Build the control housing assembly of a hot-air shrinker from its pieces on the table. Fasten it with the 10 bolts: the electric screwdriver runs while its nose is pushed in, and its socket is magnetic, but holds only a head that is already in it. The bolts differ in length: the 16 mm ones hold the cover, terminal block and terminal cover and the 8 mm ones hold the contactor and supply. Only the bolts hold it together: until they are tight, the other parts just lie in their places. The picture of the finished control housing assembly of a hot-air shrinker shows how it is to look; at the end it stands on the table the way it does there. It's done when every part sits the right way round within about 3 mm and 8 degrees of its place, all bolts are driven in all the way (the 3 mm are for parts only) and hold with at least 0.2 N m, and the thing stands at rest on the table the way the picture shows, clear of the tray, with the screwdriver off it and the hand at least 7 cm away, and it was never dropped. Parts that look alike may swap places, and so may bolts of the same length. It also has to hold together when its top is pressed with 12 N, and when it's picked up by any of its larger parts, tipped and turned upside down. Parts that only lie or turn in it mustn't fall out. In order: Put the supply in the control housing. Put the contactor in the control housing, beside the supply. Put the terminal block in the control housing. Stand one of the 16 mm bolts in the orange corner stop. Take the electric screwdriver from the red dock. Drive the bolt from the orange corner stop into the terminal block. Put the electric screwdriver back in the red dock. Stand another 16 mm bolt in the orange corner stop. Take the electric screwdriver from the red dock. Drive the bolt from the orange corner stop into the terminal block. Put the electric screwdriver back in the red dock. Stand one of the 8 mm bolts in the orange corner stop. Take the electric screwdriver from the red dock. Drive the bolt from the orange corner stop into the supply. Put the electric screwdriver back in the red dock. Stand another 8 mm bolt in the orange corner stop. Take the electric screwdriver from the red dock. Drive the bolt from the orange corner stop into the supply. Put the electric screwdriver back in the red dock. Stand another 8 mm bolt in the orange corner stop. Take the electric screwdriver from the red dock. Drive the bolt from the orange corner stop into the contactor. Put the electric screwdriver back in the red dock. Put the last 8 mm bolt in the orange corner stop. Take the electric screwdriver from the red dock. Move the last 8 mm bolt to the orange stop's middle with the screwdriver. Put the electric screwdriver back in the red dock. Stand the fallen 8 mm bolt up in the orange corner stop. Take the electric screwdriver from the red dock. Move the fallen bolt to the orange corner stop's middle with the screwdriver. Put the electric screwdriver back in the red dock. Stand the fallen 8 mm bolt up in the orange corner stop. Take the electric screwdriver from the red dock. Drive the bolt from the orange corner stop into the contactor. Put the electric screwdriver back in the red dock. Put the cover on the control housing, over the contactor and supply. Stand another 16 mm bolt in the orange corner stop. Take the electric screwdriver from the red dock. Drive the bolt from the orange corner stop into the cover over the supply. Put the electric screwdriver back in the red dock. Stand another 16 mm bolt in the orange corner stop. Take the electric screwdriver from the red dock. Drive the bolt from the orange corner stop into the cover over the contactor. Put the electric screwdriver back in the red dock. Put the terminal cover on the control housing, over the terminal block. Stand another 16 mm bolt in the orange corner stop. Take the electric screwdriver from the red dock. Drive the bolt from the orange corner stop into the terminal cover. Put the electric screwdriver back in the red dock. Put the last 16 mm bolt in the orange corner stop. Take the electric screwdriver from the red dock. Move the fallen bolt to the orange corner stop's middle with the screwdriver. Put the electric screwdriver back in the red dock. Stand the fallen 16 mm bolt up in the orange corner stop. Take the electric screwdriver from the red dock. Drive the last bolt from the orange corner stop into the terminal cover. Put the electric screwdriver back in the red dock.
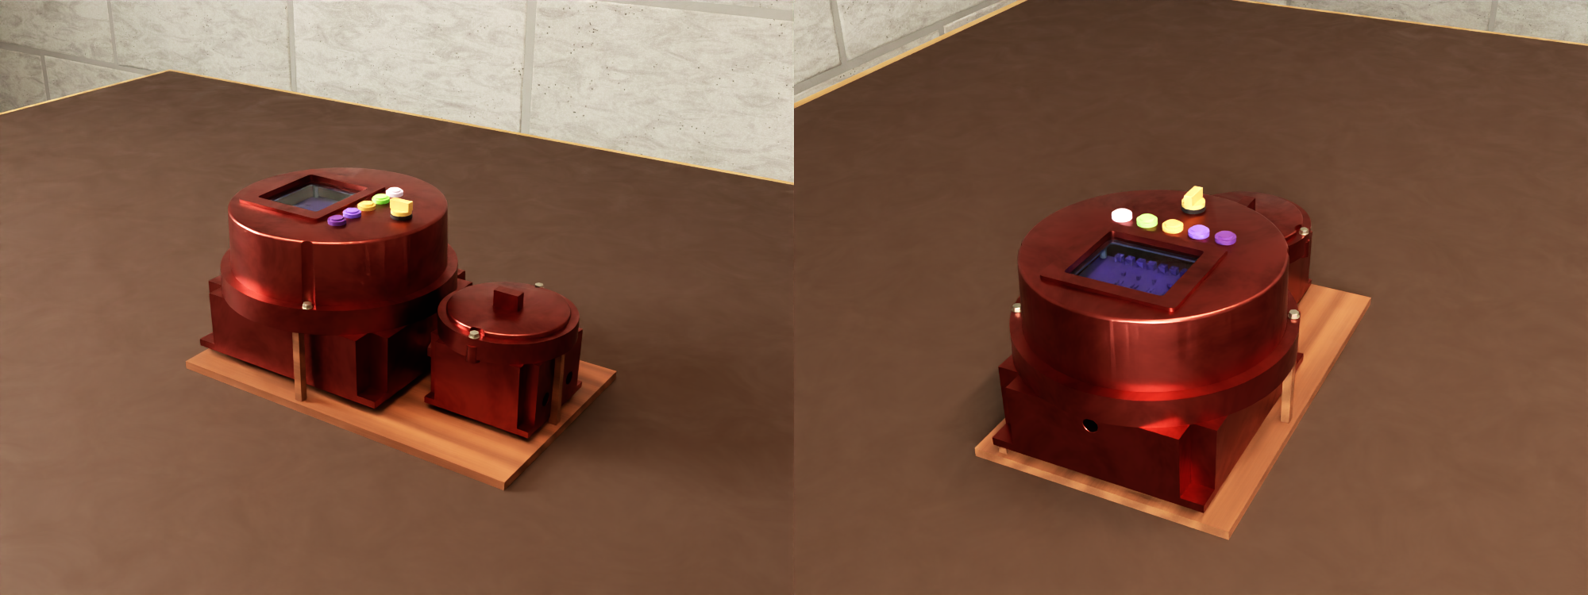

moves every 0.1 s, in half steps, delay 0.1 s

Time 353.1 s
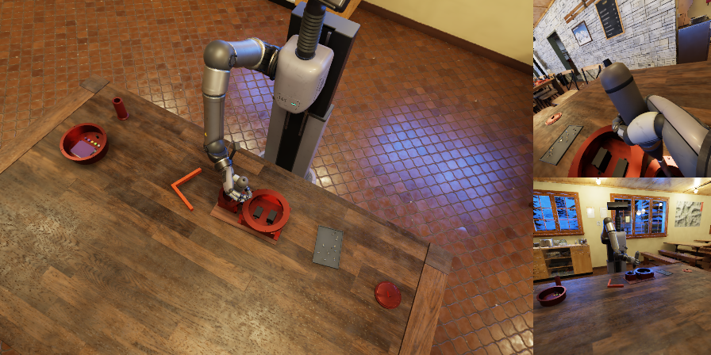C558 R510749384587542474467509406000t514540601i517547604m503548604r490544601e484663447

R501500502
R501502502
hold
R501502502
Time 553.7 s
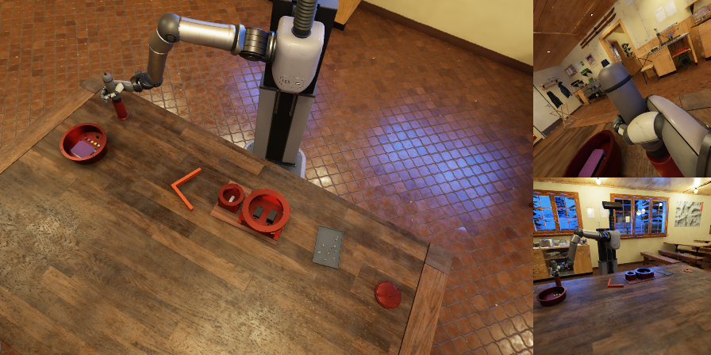C558 R370754486452517414413500549000t515542600i517548605m503545604r490546603e441682501

hold
Rr499500500
hold
R502498499t501503499i500495499
Rt501500500i500499500r501500500
Rt500498500i500501500m500502500r501502500
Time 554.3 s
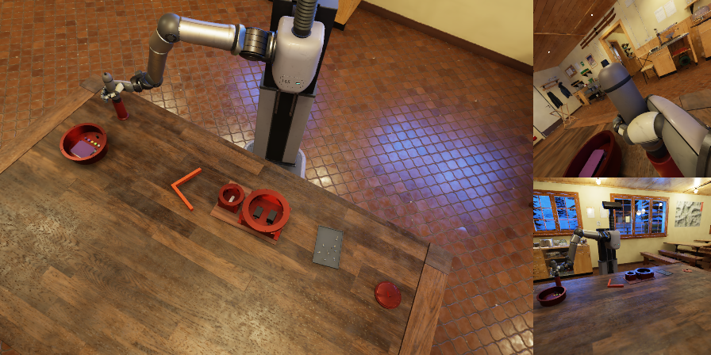C558 R370754486452516414413500549000t514542600i517549605m503545604r489546603e441683502

Rt500497500i500502499m500503500r501503500
Rt500497500i500504499m500505500r500505500
Rt499489502i500508500m500509501r500510499
Rt499483503i500510500m500509501r500508499
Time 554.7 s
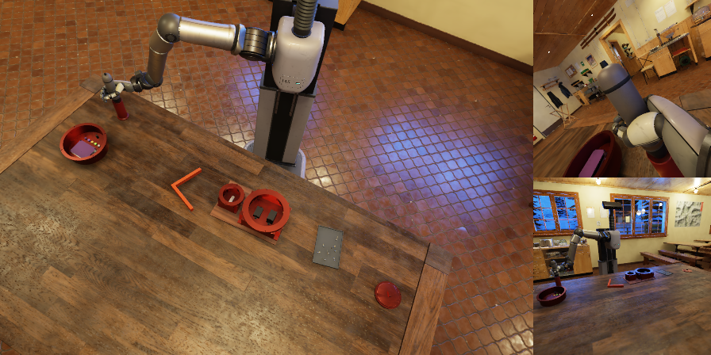C558 R370754486452517414413500548000t514538601i517552604m503549604r490550603e441683502

Rt499484503i500505501m500507501r500508499
R502498499498500501500t499490502r500504500
Ri500499500
Rt500491501i500506500m500509501r500508500
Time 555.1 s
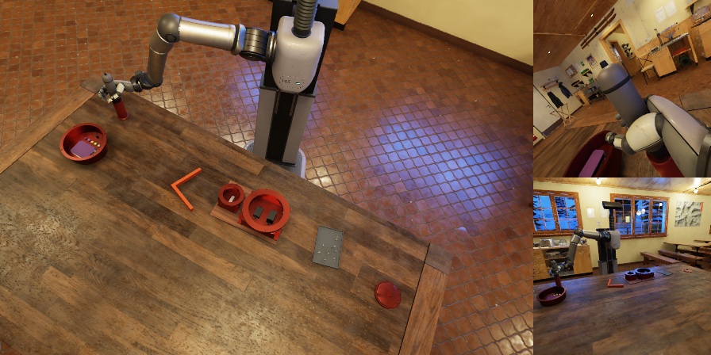C558 R370754486452516414413500548024t513521604i517559605m503557605r490558602e441683502

Rt500490500i500509500m500511500r500510500
Rt500491500m500509500
hold
hold
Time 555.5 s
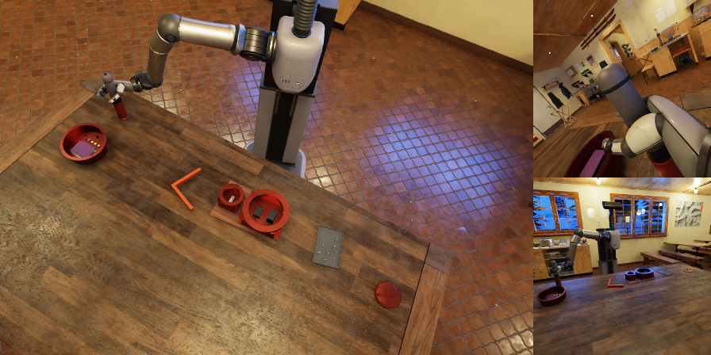C558 R370754486452516414413500548043t513512604i517567605m503567605r490568602e441683502

hold
Rt500493500i500507500m500507500r500507500
Rt500487500i500513500m500513500r500513500
hold
hold
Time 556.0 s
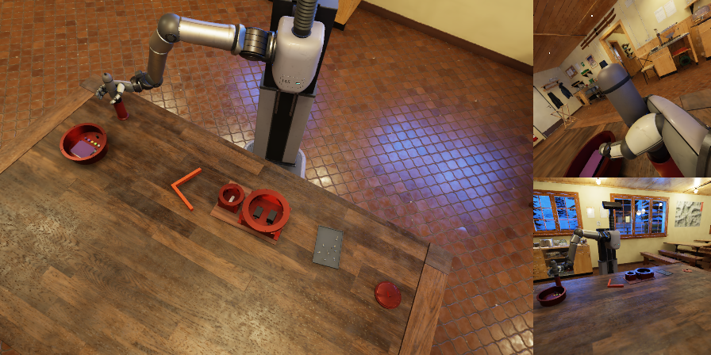C558 R370754486452516414413500548061t513503605i518577606m503577605r490577602e441683502

hold
hold
R506498506
R512498519
R523500537
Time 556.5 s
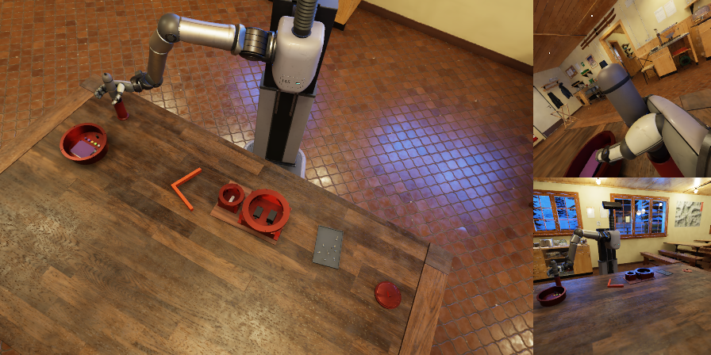C558 R370754486452516414413500548070t513498604i518580605m503581605r490581602e441683502

R531498558
R540498572
R542498580
R539500570
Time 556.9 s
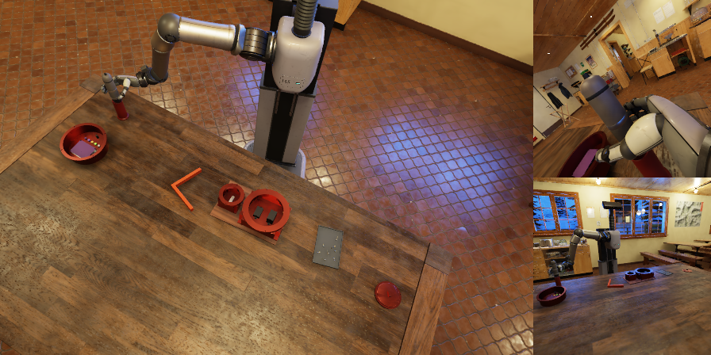C558 R375754495452516414413500548070t513498604i518580605m503581605r490581602e441683502

R532500555
R521498534
hold
hold
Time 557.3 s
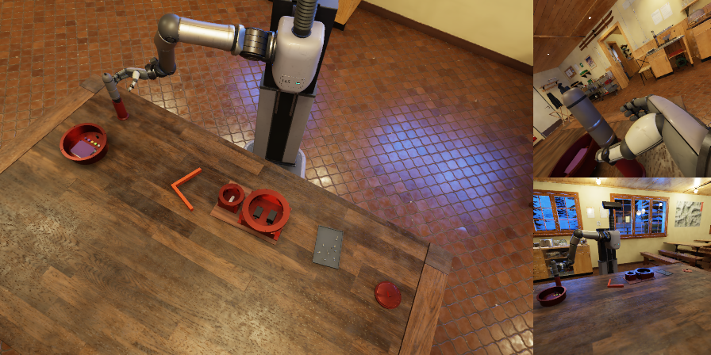C558 R381755506452516414413500548070t513498604i518580605m503581605r490581602e440684503

hold
R502498499
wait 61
R512498500
R525498503
R547498504
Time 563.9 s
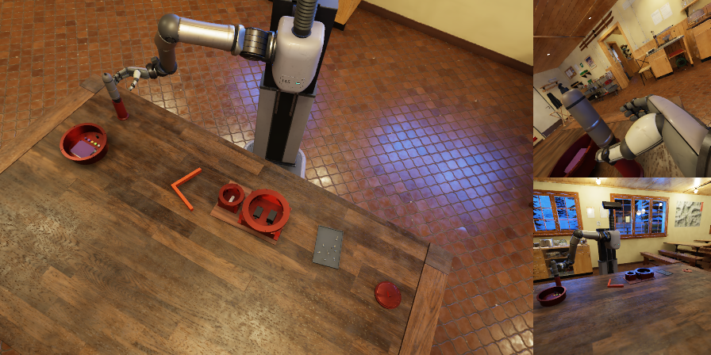C558 R382755506452516414413500548070t513498604i518580605m503581605r490581602e440684504

R564498505
R574498506
R575498507
R565498507
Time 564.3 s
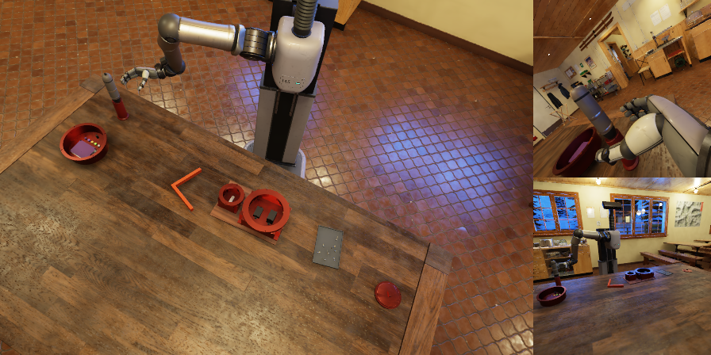C558 R392754507452516414413500549070t513498604i518580605m503581605r490581602e440683503

R550498504
R530498503
hold
hold
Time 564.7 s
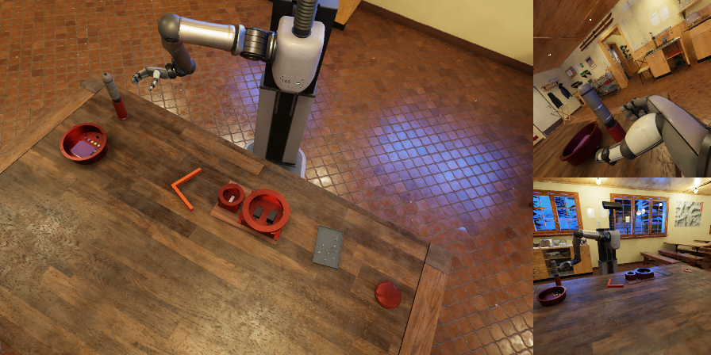C558 R401754508452516414413500549070t513498604i518580605m503581605r490581602e440684503

hold
hold
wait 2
B503503500
B511510500
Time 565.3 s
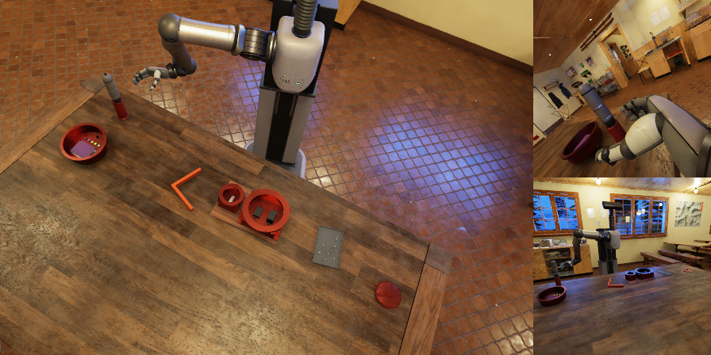C558 R401754508452516414413500548070t513498604i518580605m503581605r490581602e440684503

B522521499
B531530499
B538536499
B540539499
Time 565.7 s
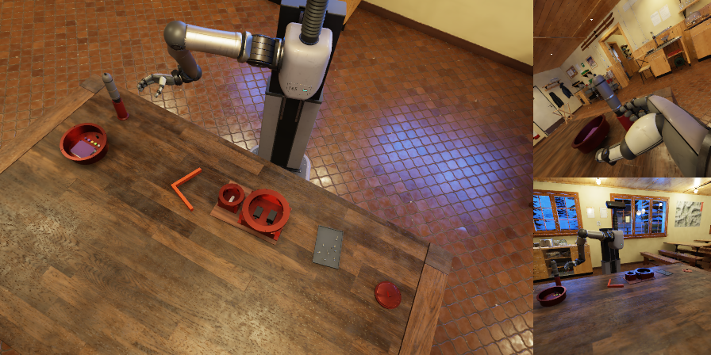C558 R410754496452516414413500549070t513498604i518580605m503581605r490581602e447684493

B539537498
B533532498
B524523499
B513513500
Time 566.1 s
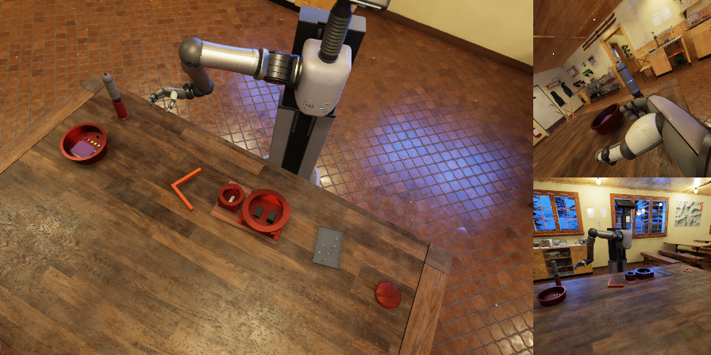C558 R423754479452516414413500549070t513498604i518580605m503581605r490581602e460684475

hold
hold
hold
hold
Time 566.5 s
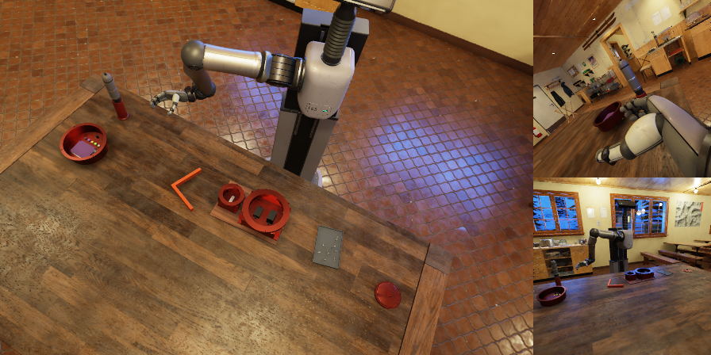C558 R423754477452516414413501549070t513498604i518580605m503581605r490581602e463684472

hold
hold
hold
hold
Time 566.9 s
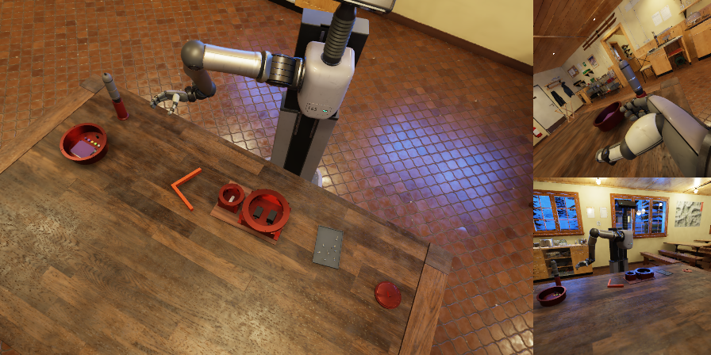C558 R424754477452516414413500549070t513498604i518580605m503581605r490581602e463684472

hold
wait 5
Rt500499500i499502500m500494499r500498500
Rt500496500i498505500m500474491r500481498
Rt500494499i496507499m501463476r501459482
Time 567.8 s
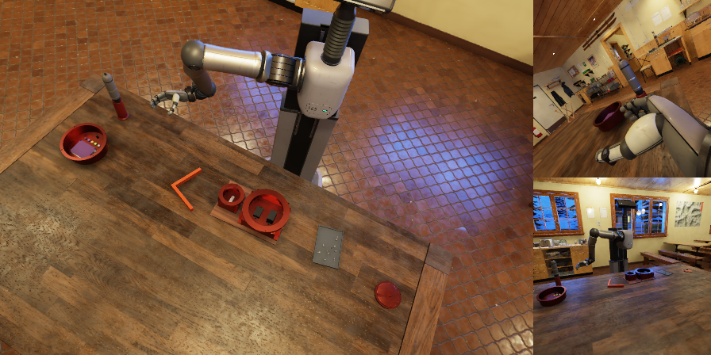C558 R424754477452516414413500549070t513497604i517582605m503577605r490580602e463684472

Rt500493499i496506498m502465465r501458464
Rm502480467r501473461
Rr501491471
hold
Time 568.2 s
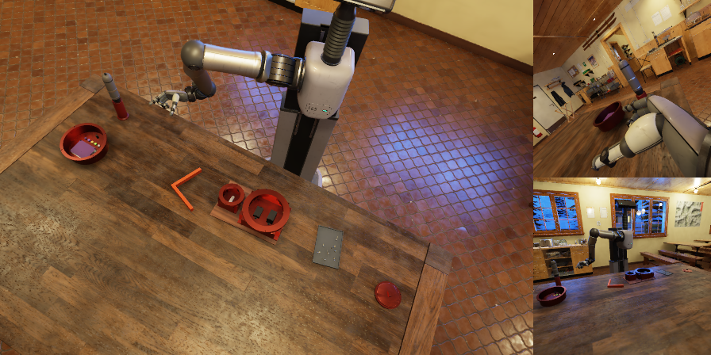C558 R424754477452516414413500549059t512490603i513586605m505537567r491534565e463684472

Ri500503499m500500497r501500494
hold
hold
hold
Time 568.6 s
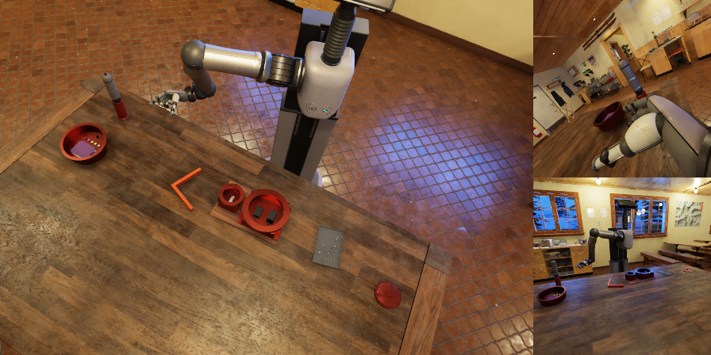C558 R424754477452516414413500549060t512489603i513588604m505537562r492534556e463684472

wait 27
R501498497500502500500t500506501i500493501
R501500494502506499500t500510499i500488495
R501504490505512497500t500513494i500488492
R498508482508520495500t500513488i500491488
R498512478512526493500t500511488i500492489
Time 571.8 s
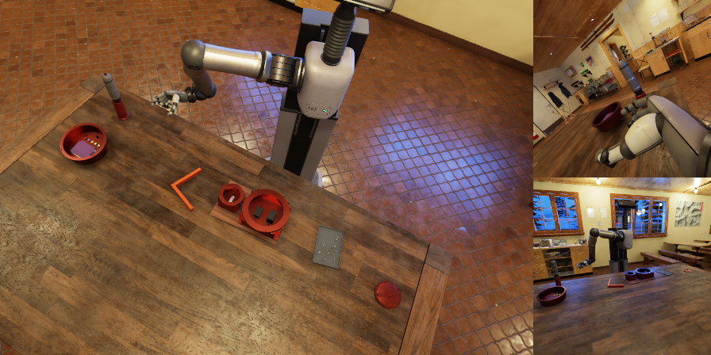C558 R424755476449517416415501552044t513500603i513575602m505537562r492534556e463683471

R499514472514532489500t501511492i501490494
R503516470516536488500t501511496i501489497
R508520471515538486500t501509498i501490499
R515520474514540484500t501511499i501488500
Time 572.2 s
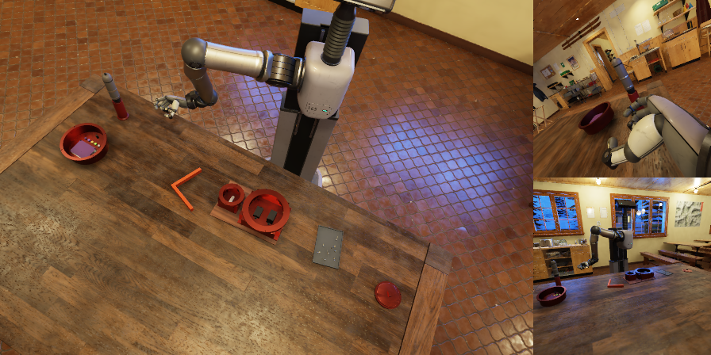C558 R422758473436527428426501567024t513514591i513564592m505537562r492534556e464678468

R520520476514540484500i501490500
R526518474511540484500i501495500
R534518474511538484500t500505500i500496500
R538518474510538482500t500499500i501498499
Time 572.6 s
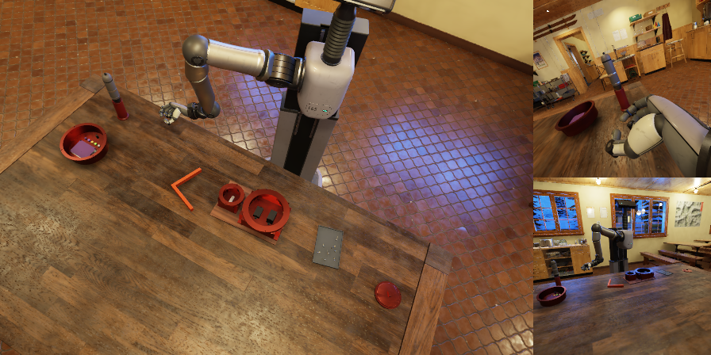C558 R425762469423538449445501583008t514524590i515552592m505537562r492534556e466674466

R544516475510538482500t500501499i501492497m500500499r500500498
R551514476507540481500t501508495i503487493m500500497e501502497
R560512475506540480500t502514493i503485491r500500497
R569512474506540480500i502491495m500500497
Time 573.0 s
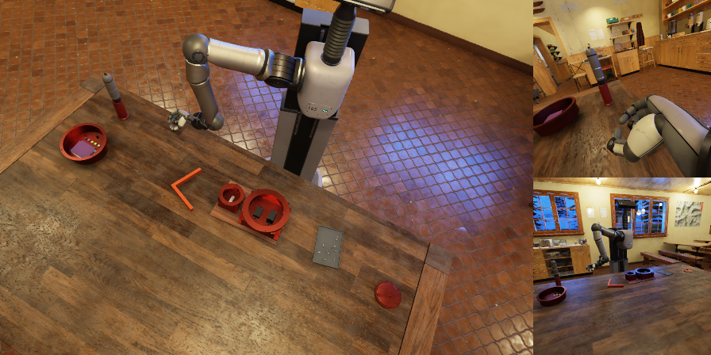C558 R432765465418550470466501594001t515527589i516545589m505537561r492534554e466674467

R576512474503538479500t499497503i498509505m500500502r500500502
R581510475502538480500e489534509
R586510475502540480500e490536499
R590508475502540480500t500498502m500500502
